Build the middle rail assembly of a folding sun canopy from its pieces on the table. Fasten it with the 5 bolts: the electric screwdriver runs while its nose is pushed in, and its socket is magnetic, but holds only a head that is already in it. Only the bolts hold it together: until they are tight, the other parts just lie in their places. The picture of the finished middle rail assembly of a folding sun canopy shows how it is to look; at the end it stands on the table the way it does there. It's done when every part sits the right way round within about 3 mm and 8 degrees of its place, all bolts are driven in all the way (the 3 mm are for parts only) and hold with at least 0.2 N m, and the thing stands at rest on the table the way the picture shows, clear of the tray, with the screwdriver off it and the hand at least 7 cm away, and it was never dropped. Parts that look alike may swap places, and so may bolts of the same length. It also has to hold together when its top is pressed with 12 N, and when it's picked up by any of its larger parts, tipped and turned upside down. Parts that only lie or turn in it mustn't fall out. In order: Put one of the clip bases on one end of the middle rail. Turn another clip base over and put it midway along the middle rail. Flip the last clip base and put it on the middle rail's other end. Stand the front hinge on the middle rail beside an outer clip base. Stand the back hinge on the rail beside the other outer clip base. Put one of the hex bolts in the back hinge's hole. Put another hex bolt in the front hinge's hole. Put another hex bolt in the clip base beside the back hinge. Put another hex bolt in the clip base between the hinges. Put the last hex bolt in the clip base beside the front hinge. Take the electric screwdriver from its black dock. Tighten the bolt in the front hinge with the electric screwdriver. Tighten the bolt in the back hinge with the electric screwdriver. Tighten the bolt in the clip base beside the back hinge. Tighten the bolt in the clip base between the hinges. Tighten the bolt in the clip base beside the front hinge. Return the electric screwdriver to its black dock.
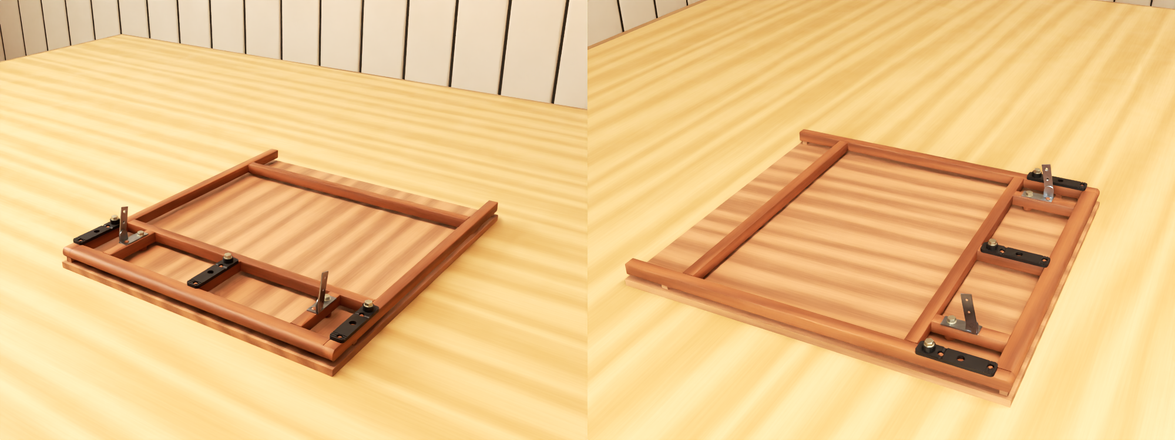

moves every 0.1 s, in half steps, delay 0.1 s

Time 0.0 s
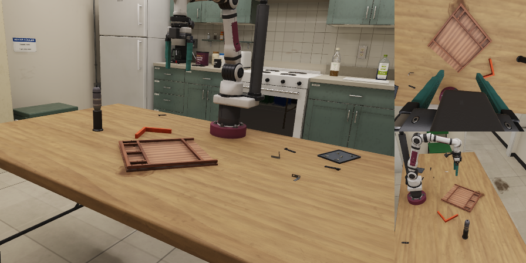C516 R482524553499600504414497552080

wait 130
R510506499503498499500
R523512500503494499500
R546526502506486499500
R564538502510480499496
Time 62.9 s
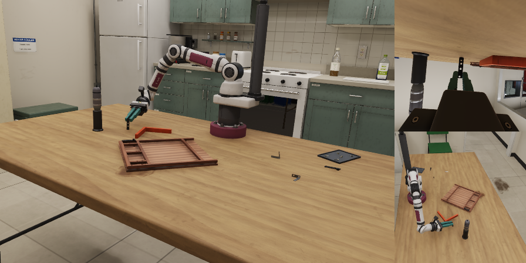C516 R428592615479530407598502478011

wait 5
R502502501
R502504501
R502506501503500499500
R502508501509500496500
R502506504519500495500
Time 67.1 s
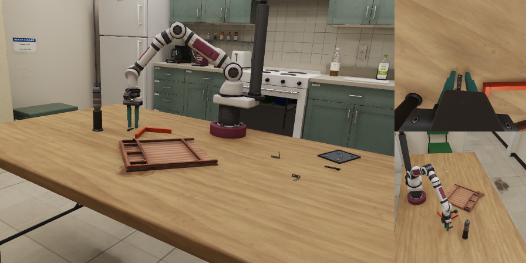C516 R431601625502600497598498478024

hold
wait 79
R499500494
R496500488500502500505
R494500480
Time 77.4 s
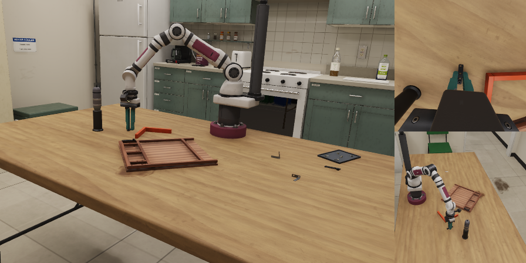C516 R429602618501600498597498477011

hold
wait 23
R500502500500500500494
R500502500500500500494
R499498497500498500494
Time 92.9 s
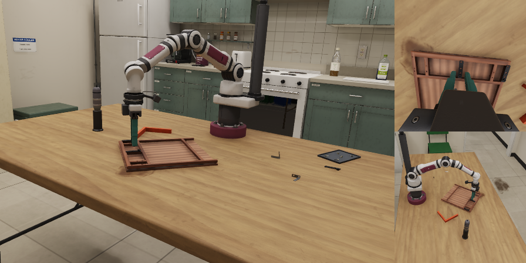C516 R448589528502600503465498594022

R578470487504474498500
R593474489507470497500
R599478488508466495500
R599480488506466494503
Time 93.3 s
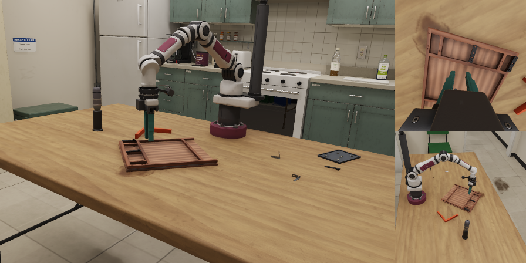C516 R464583525502600507448495586026

R601484492506466494500
R602488494508468495500
R602492494508468495500
R602496490506466494504
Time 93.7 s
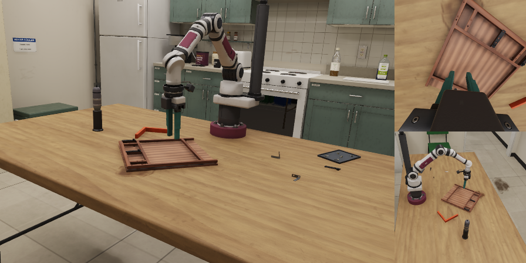C516 R485580522502599512429493570029

R601500489503466495500
R601504489503468495500
R601506492505468496500
R600506493503466495504
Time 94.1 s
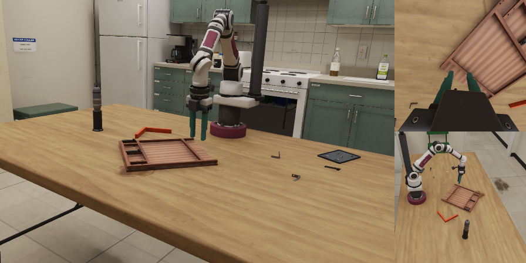C516 R506580519501599516414493550033

R600504493503466495500
R602504494501466494500
R601504496500466496500
R601502496500466496504
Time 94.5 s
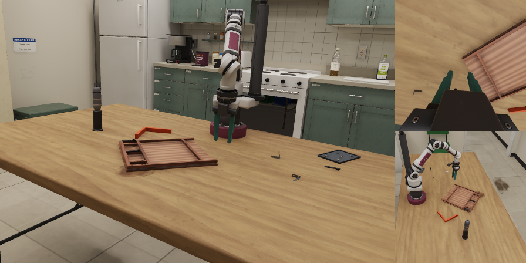C516 R528581518498598518404494527037

R604502495500468496500
R605500497499468494500
R604500498498466496500
R604498498498466496504
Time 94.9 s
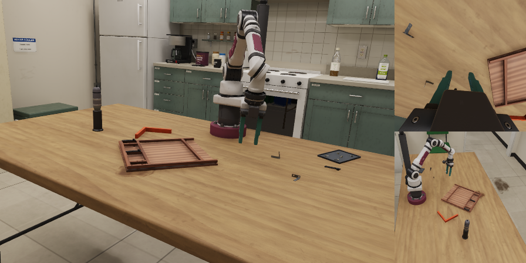C516 R550581516496598517400495502041

R603496500498466496500
R602496502496468495500
R603500500496468495500
R603506497496466495504
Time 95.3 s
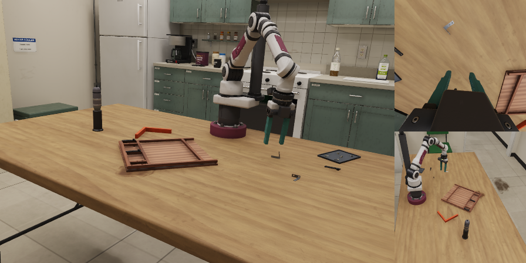C516 R572580516493599514403496478045

R603510497496466495500
R602512499494466494500
R599518502494466494500
R597524503494466494505
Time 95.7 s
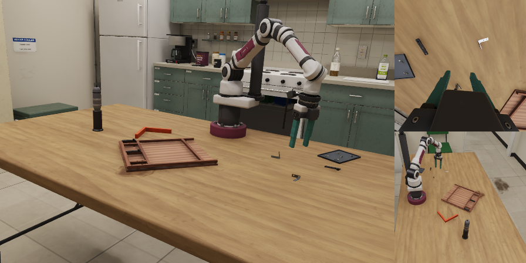C516 R594582515492599509411497454049

R597532503493466493500
R598538501493466493500
R592540503494468494500
R582538504495472492500
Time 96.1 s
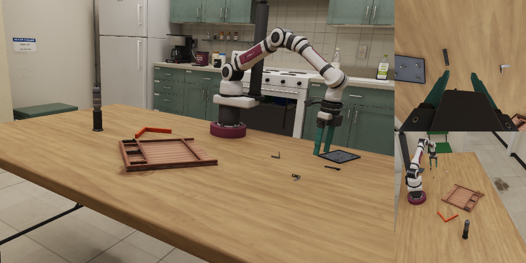C516 R615588516493600503425497434054

R561528504495478492500
R539518505496486495505
R520510503
R507504500499498497500
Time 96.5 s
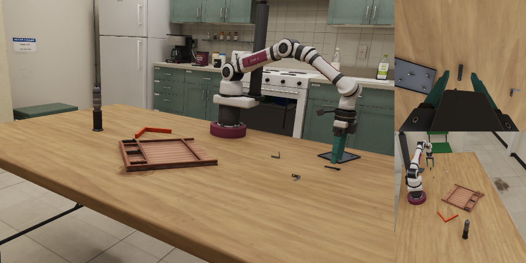C516 R628594517495600500437497422054

R501500498499500497497
hold
R500500500500500500500
hold
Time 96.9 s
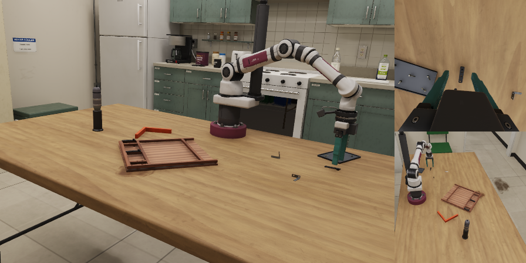C516 R629595517497600499437497422056

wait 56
R500500500500500500497
R497504501500500500508
R494510501
R491518504500502500508
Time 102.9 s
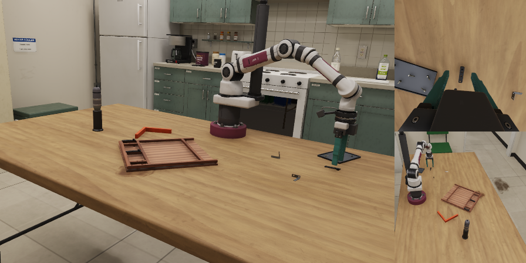C516 R629595517497600499438497422054

R488524504500504500508
R488524504
R491522504500502500497
R494514501
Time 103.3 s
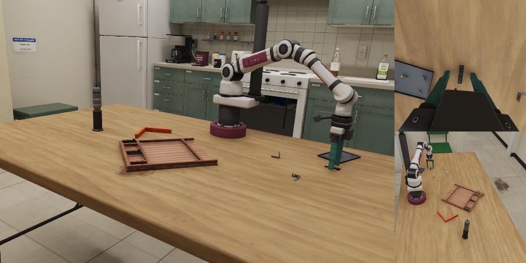C516 R626600518497600499436497423049

R497508501499500502497
hold
R500502500500500500497
hold
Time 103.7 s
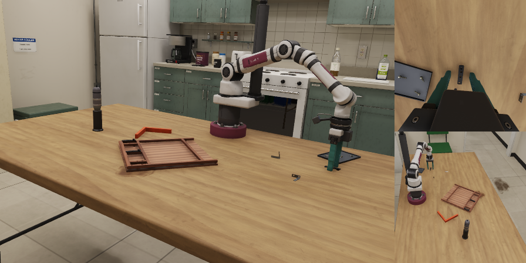C516 R626601518496600499436497423043

R498502499500500500497
hold
R498502499499500502497
hold
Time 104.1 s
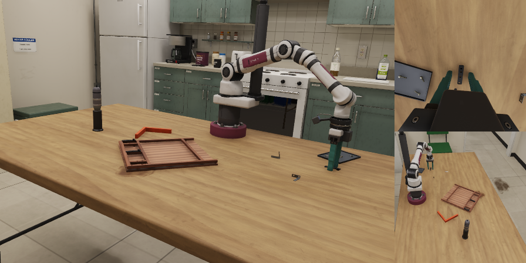C516 R626602518497600500436498423038

R500502500499500502497
hold
R498502499500500500497
hold
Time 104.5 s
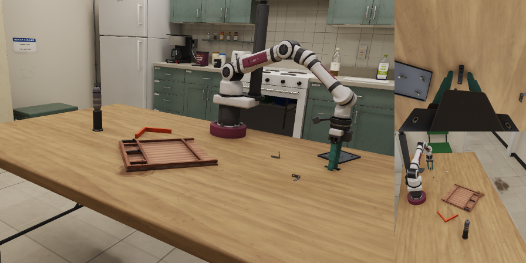C516 R626602518496600500436497423032

R498502499499500502497
hold
R501502498500500500497
hold
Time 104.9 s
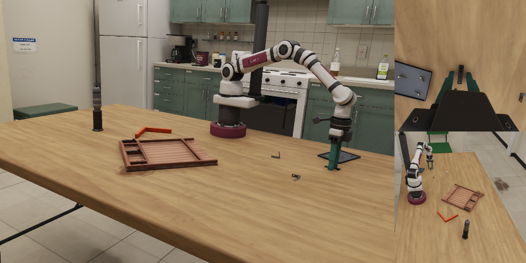C516 R626602518496600500436497423026

R500502500499500502497
hold
R500502500500500500497
hold
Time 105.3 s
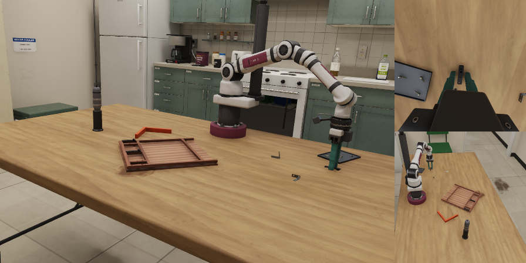C516 R626602518496600500436497423020

R498502499500500500497
hold
R500502500499500502497
hold
